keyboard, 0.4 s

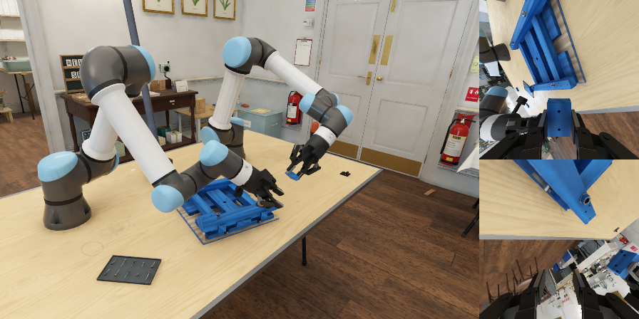R 141 478 848, 75 62 23, 12 -47 88, 42. L 220 444 983, -63 69 -36, 73 68 3, 32. Camera 624, 1 38 92, 100 -4 0

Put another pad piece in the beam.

L> a19 r4 s17 k2 j2 x8
